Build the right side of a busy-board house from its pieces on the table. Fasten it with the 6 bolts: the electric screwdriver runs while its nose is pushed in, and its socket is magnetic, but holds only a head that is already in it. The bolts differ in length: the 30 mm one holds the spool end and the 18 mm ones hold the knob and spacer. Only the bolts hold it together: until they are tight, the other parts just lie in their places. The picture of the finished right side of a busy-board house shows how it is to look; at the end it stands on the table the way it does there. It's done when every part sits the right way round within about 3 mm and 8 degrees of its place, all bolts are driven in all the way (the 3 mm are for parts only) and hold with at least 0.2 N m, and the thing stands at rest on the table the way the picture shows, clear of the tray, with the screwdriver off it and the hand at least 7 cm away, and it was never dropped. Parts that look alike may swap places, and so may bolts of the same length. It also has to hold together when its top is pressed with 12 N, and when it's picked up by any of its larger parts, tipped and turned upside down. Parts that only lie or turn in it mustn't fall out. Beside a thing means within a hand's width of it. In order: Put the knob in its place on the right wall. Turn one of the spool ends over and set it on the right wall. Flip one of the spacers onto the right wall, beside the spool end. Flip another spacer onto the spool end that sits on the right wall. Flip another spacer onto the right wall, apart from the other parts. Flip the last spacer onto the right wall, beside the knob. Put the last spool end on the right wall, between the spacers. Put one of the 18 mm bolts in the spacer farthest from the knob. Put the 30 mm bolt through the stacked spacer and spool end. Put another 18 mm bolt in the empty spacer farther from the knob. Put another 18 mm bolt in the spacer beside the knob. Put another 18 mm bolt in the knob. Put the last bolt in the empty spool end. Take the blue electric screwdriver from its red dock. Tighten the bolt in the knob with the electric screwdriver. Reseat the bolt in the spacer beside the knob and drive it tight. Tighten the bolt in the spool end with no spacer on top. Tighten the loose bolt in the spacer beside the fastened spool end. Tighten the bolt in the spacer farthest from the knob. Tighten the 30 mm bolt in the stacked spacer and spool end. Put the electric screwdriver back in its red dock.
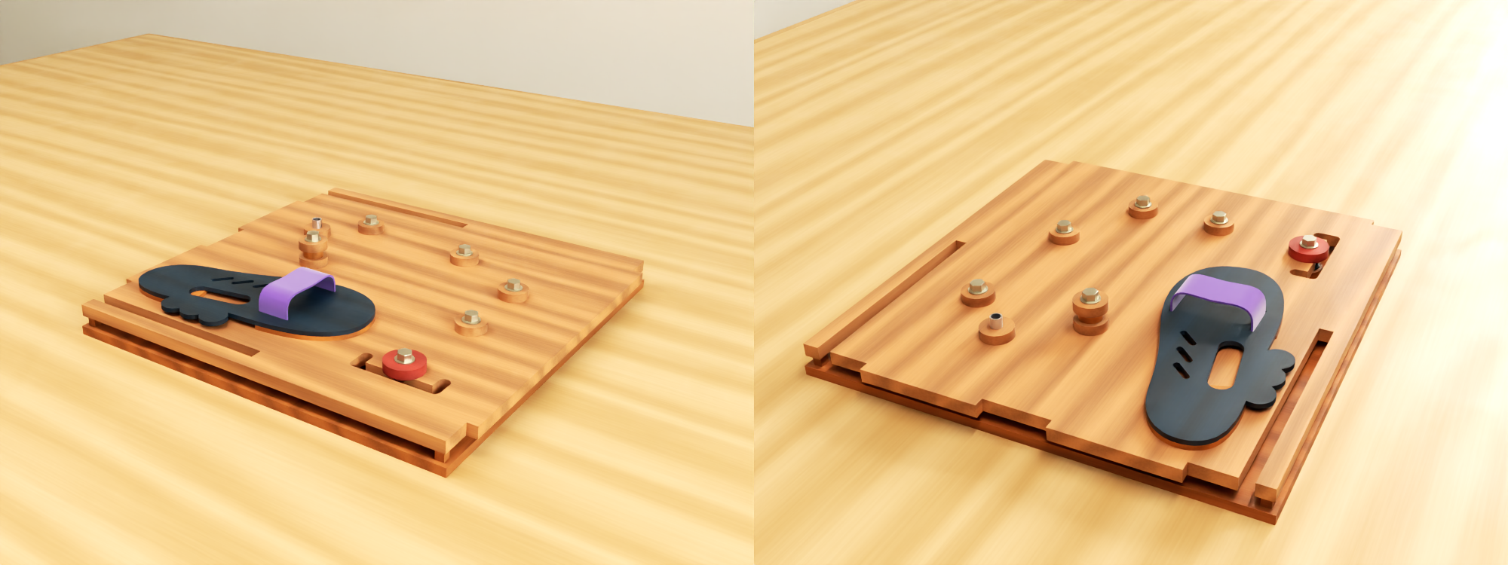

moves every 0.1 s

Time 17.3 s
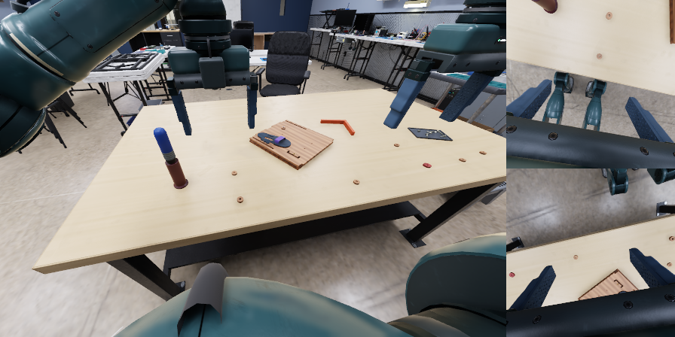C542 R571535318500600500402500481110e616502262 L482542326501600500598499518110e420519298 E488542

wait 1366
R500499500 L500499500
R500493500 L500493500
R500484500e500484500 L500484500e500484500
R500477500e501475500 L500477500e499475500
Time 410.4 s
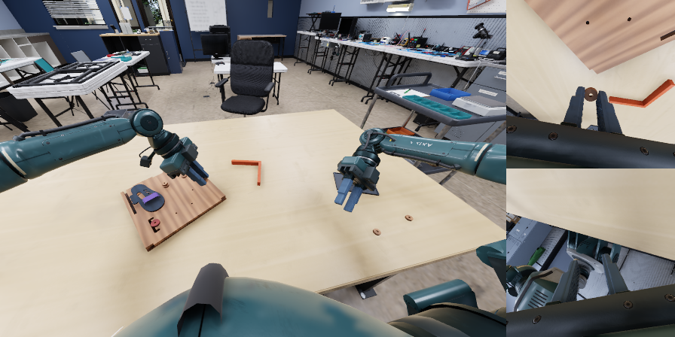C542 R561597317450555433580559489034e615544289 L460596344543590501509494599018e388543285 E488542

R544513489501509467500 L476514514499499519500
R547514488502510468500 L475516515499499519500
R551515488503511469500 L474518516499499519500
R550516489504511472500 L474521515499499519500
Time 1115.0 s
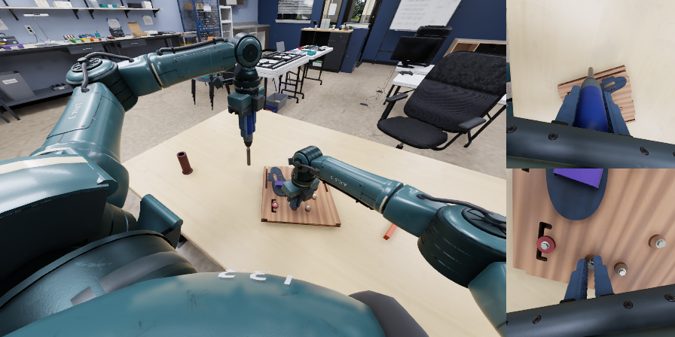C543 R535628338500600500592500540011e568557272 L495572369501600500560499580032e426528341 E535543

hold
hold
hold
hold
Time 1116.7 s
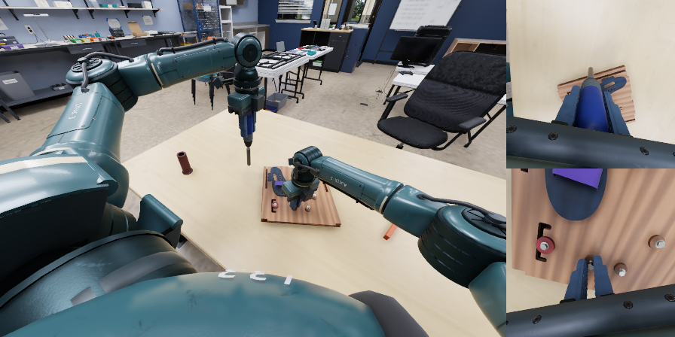C543 R535629338500600500592500540011e568557272 L495572369501600500560499580032e426528341 E535543

hold
hold
hold
hold
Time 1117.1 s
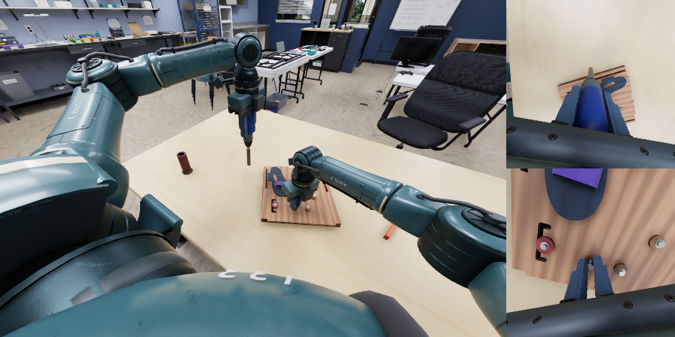C543 R535629338500600500592500540011e568557272 L495572369501600500560499580032e426528341 E535543

hold
hold
hold
hold
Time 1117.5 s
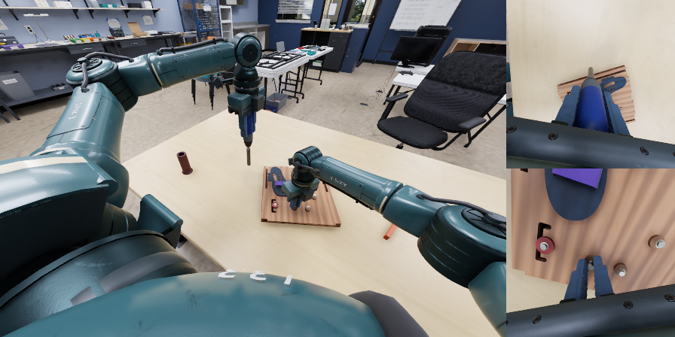C543 R535629338500600500592500540011e568557272 L495572369501600500560499580032e426528341 E535543

hold
hold
hold
hold
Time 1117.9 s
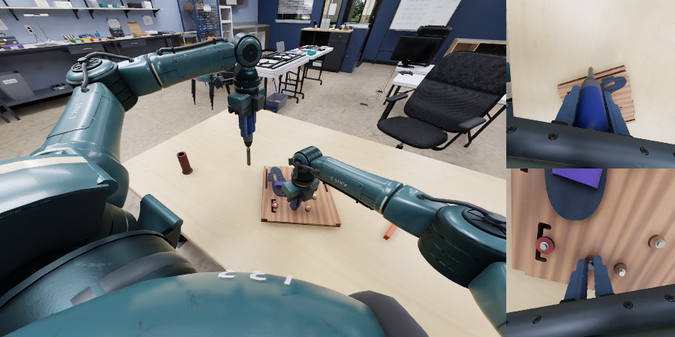C543 R535629338500600500592500540011e568557272 L495572369501600500560499580032e426528341 E535543

hold
hold
hold
hold
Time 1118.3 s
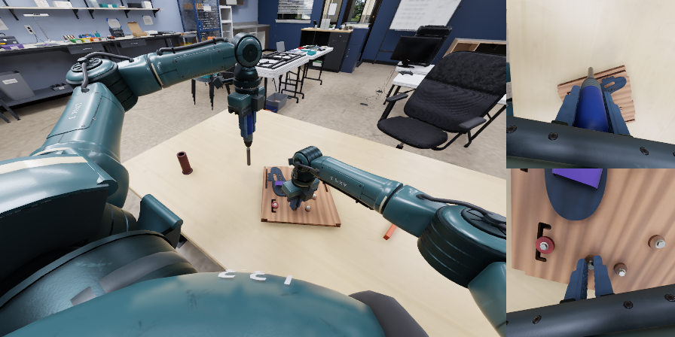C543 R535629338500600500592500540011e568557272 L495572369501600500560499580032e426528341 E535543

hold
hold
hold
hold
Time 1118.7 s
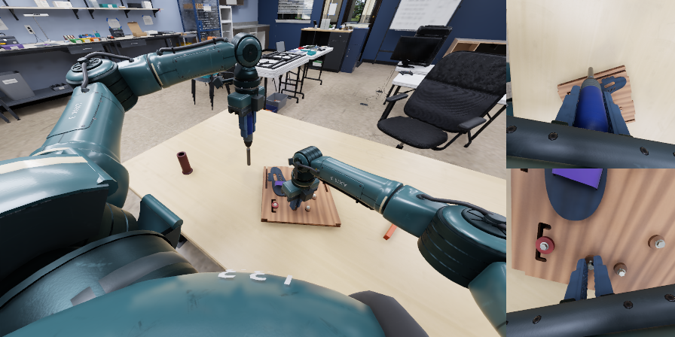C543 R535629338500600500592500540011e568557272 L495572369501600500560499580032e426528341 E535543

hold
hold
hold
hold
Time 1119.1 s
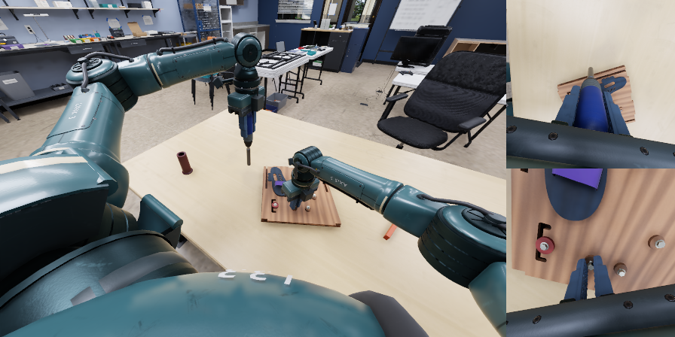C543 R535629338500600500592500540011e568557272 L495572369501600500560499580032e426528341 E535543

hold
hold
hold
hold
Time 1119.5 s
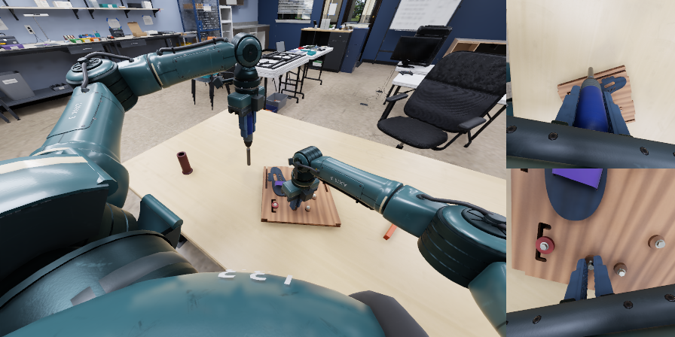C543 R535629338500600500592500540011e568557272 L495572369501600500560499580032e426528341 E535543

hold
hold
hold
hold
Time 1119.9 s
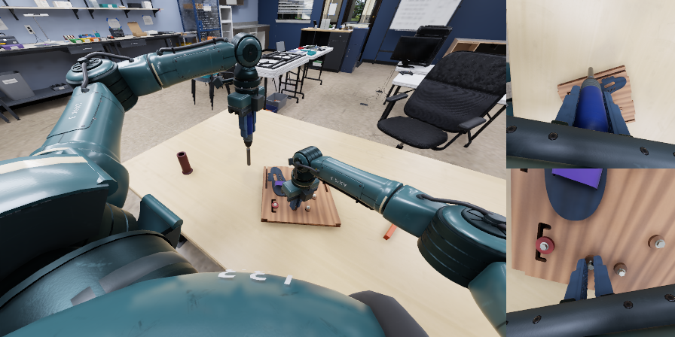C543 R535629338500600500592500540011e568557272 L495572369501600500560499580032e426528341 E535543

hold
hold
hold
hold
